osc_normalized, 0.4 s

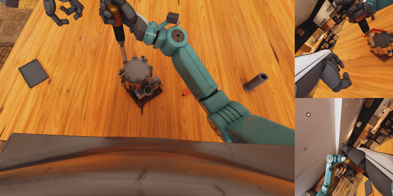R 442 146 356, -49 82 29, 87 49 10, 0, tips 67 94 79, 21 42 85, 5 35 76. L 541 278 259, 1 0 -100, -66 75 0, 8, tips 18 -30 107, 18 -64 108, 7 -43 74. Base. Head 3 66. Camera 122 3 594, 40 2 -92, 4 -100 0

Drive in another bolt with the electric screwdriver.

[0.026, -0.034, -0.034, 0.035, 0.039, 0.001, 1.00, 0.000, 0.000, 0.000, 0.000, 0.000, 0.000, 0.000, 0.000, 0.000, 0.000, 0.000, 0.000, 0.000, 0.000, 0.000, 0.83, 0.000, 0.000, 0.000, 0.000, 0.000, 0.000, 0.000, 0.000, 0.000, 0.000, 0.000, 0.000, 0.000, 0.000]
